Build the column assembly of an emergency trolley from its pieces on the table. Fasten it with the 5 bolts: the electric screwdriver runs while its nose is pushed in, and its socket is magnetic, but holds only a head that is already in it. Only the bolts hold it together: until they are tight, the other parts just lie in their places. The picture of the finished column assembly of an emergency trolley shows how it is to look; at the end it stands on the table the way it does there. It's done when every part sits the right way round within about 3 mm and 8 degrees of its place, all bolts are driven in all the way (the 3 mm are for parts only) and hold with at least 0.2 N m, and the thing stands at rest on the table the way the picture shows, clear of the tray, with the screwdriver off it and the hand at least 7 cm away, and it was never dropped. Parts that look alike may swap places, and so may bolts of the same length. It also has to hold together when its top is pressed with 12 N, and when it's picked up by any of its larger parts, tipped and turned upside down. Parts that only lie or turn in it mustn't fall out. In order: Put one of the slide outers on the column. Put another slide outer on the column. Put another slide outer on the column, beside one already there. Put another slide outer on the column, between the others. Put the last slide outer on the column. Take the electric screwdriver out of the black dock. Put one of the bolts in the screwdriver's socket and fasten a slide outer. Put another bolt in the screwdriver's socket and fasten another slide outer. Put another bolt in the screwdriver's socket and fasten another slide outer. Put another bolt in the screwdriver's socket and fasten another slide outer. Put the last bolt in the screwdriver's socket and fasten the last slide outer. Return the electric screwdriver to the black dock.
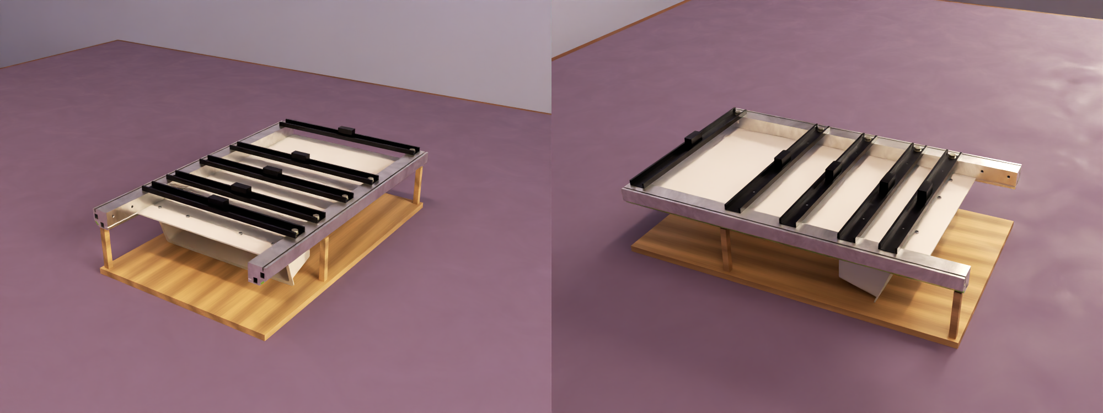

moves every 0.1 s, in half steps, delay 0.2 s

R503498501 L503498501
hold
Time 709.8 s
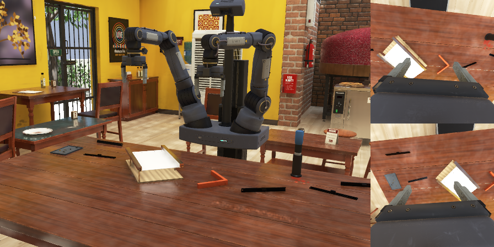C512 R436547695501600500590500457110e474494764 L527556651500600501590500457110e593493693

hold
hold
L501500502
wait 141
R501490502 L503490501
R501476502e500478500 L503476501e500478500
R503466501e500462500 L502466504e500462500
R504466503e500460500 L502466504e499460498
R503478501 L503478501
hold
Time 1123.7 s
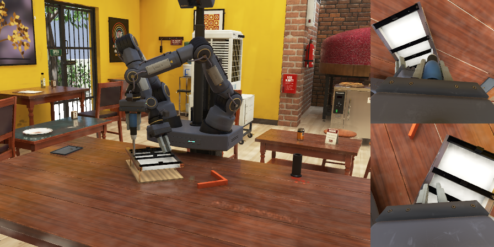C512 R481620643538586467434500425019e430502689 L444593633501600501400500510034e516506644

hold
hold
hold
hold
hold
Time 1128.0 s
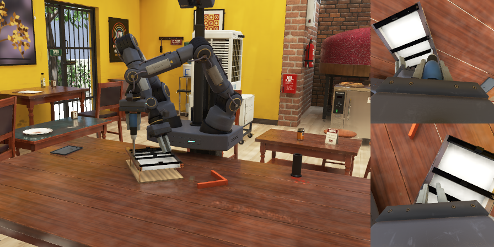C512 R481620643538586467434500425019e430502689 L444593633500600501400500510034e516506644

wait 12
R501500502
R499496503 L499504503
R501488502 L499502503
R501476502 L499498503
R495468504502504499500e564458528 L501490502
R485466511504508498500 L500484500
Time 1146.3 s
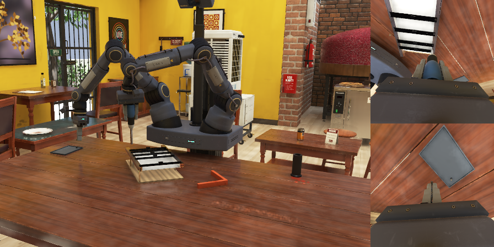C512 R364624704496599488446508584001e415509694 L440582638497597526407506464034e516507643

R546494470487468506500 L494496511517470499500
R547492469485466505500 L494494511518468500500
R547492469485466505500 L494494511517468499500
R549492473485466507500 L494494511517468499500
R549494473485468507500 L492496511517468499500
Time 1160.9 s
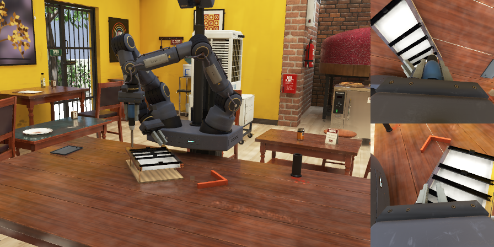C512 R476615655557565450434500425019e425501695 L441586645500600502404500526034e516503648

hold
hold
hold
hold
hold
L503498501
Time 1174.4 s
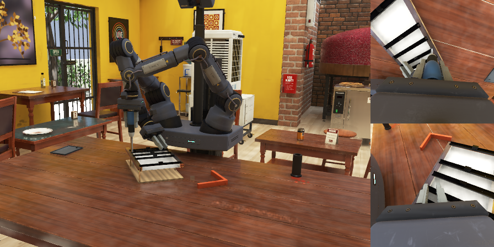C512 R477620656558563448433500425019e423507688 L440593645501600500403501526034e512505648

hold
hold
hold
hold
hold
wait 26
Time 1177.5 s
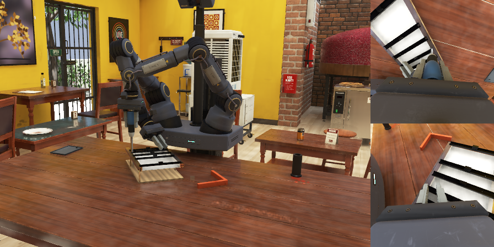C512 R477620656558563448433500425019e423507688 L440593645501600500403501526034e512505648

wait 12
R502502504
R502500504 L503504501
R502492504 L503502501
R501480502 L501500502
R497470504503502501500 L501494502
R489464510505504502500 L499488503
R474468516509510500500 L501478502
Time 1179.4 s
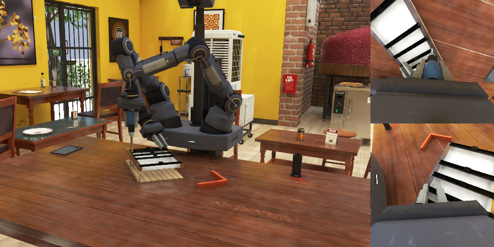C512 R476618656557564449433500425019e424504691 L440592645501600501403501526034e513505648

R462478522513516500491 L504464503
R446492527518520500500 L504464503
R431502532521524501500 L502468499
R425512537522526501500 L502476499
R423516543525526502500 L503482501
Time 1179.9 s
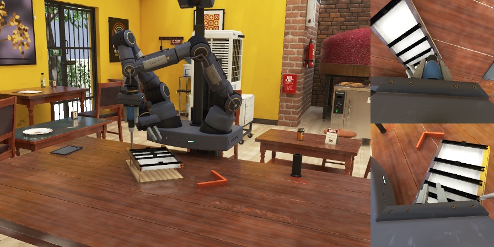C512 R467611661551569449425507434019e424495708 L440586645500600500403500526034e514503649

R423516543525526502500 L503488501
R422514541525528502500
R422512541525528502500
R424510540525526502500
R425510542525526502500
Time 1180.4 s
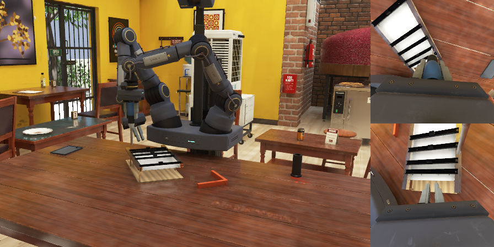C512 R443615673537582456410520461010e424492720 L440582645501600501404500526034e515503649

R422508541525528502500 L503498501
R418508542525528502500
R423508543525526502500
R419506544527528501500
R417506545525528502500
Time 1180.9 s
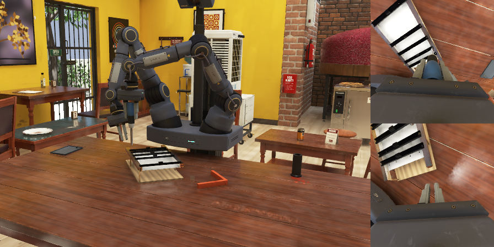C512 R421618684527591467404525490010e426491719 L440583645501600501403500526034e515503649

R421506543525526502500
R425508542525528502500e492520444
R428510540525526502500
R424510546525526502500
R423508549523528502500
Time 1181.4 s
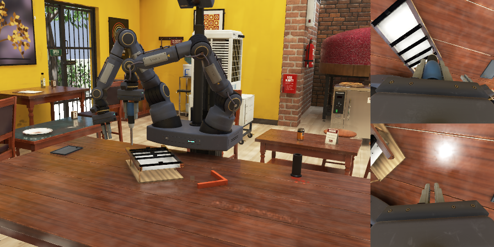C512 R401619695521596482405524518010e425493711 L440583645501600501404500526034e515503649

R423506549523528502500
R423506547525526502500
R424506544525526502500
R427506543522526501500
R428506545522526501500
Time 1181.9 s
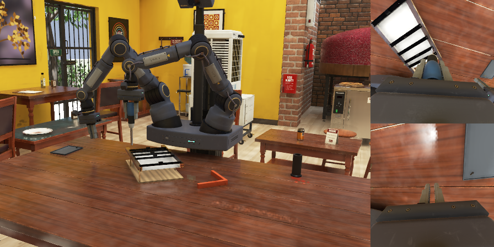C512 R379622707517598500413515547010e418504697 L440583645501600500403500526034e515502649

R438512542521524501500
R452518534519520502500
R468524521512512503500
R479530512507508501500
R490532507
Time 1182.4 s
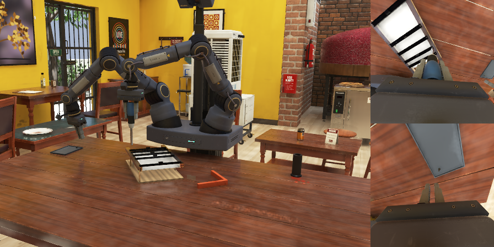C512 R360626719519597517427502569010e407522689 L440583645501600501403500526034e515502649

R497528504
R500520500
R502512499
R503504501
R503500501
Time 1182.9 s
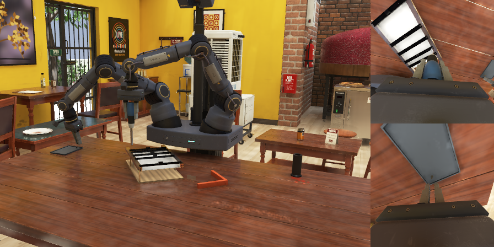C512 R357634720520596518429501570010e403528688 L440583645501600501403500526034e515502649

hold
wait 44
R501500502
R500504500
R502508499503498501500
R503512501503496501500
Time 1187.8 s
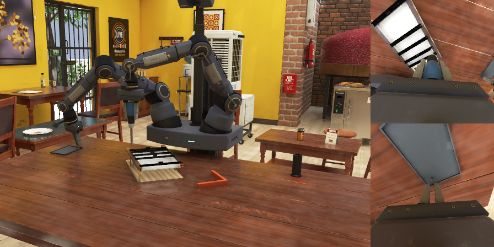C512 R357635720520596518429501570010e403528688 L440583645501600501403500526034e515502649

R503512501
R502510499
R501506497
R502504499
hold
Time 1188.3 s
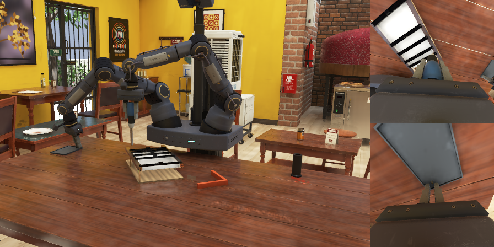C512 R357638720519596520428500569010e402530687 L440583645501600501403500526034e515502649

hold
R502502499500500500497
hold
hold
hold
R504502498498500501497
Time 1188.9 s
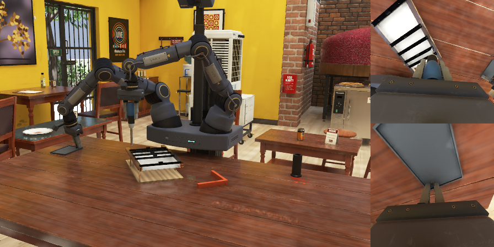C512 R357638720519596521428499569006e402531687 L440583645501600501403500526034e515502649

hold
hold
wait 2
R504502498499500498504
hold
hold
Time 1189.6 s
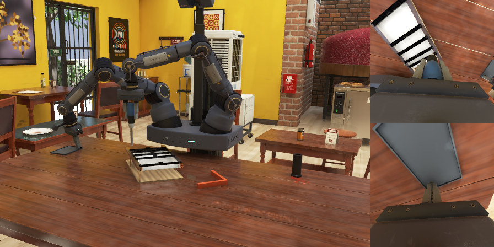C512 R357638720519596520428499569002e402531687 L440583645501600501403500526034e515502649

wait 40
R504502498500500500490
R504498498 L503496501502498499500
R504492498 L503496501503496501500
R504476500 L501498502504490500500
R504460500498498501500 L501496502508484498500
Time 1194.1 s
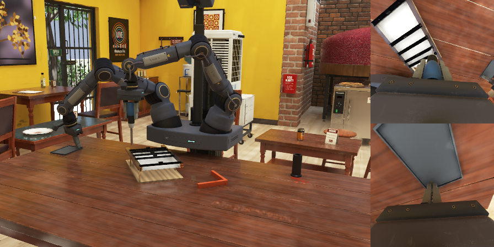C512 R357638719519596520428500569001e402531687 L440582645501600501403501525034e515503649

R508454494498494501500 L501496502513478499500
R516450486496492500500 L501496502515474500500
R528456480491486500500 L500496500515470500500
R540468477488478497500 L498496501517468499500
R549480468486474498500 L497496504517470499500
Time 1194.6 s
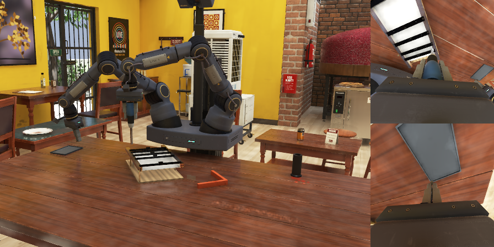C512 R359627717518597518424502565001e406523688 L439582645501599512400500506034e515504647

R554490459484470499500 L499496503517470499500
R556492454481468498500 L501496502517468499500
R554490455481468498500 L499496503517468499500
R556490454481466498500 L498496501517468499500
R556492459483468497500 L498496501515470500500
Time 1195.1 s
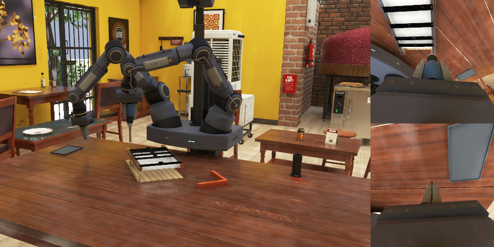C512 R373623707516598508410511541001e415510692 L438582646496596528403503476034e515506644

R557492456481468498500 L498496501518468500500
R560490454481468498500 L498496501518468500500
R557490456481468498500 L498496501517470499500
R552492456481468498500 L496494500517470499500
R554492455481468498500 L496494500517468499500
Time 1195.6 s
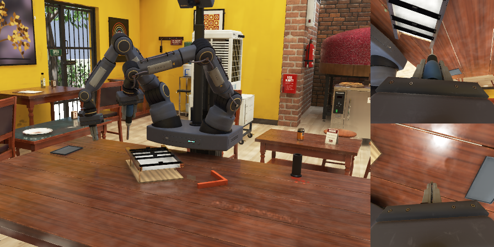C512 R388621694517598497402517509001e422500699 L437582646486591540414510450034e518507640

R555490457481468498500 L497496499517468499500
R556490459481468498500 L498498501515472500500
R556492459481468498500 L495500503513476500500
R556492459481468498500 L495504503511480499500
R556494459481468498500 L497504504506488499500
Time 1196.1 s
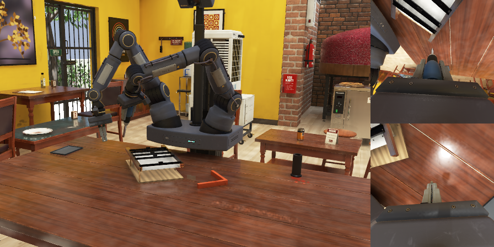C512 R404619681523596484406518472001e425494707 L435581646474583549434521428034e522508637

R555492457481468498500 L498502505504492500500
R555490461483470497500 L499502507
R552486465486474498500
R543484469488480499500
R533482476491486500500 L503498501
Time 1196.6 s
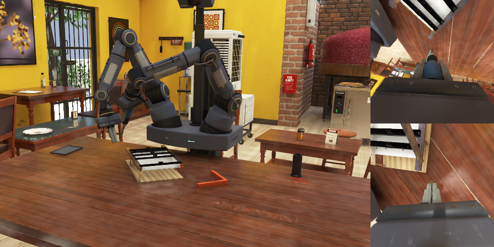C512 R418617670530592477418513444001e426493710 L433583647471582550439524425034e522508637

R523482483
R513484490497498499500
R506488495
R504494498
R502496499
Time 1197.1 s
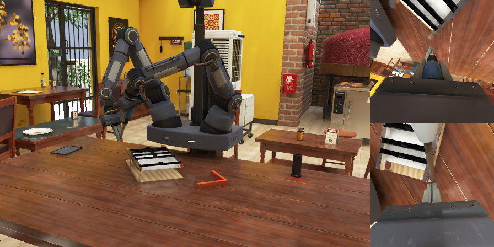C512 R423613666533591475422511438001e428492711 L433583647471582550439524425034e522509637

hold
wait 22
R503496501
R502492499
R501492497
R500492496
